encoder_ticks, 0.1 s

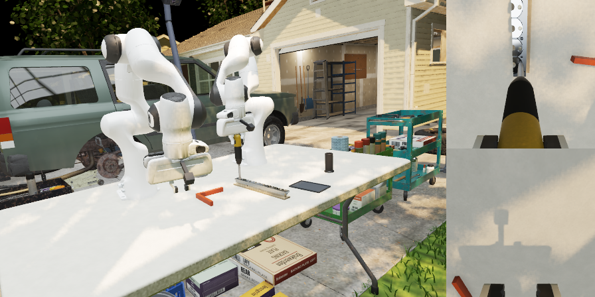R joints -5 13 -3 128 2 47 5, 570 -432 160, -13 4 -99, -26 -97 0, 24. L joints 32 -12 22 151 7 41 48, 310 25 211, -1 0 -100, 0 -100 0, 33. Camera 1389 -882 447, -78 60 -19, 62 78 -8
1992,2194,2011,3506,2075,2583,2103,24,2407,1914,2301,3764,2129,2510,2593,33

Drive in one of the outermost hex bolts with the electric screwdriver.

1992,2195,2011,3506,2075,2583,2103,24,2408,1920,2300,3770,2135,2499,2588,0
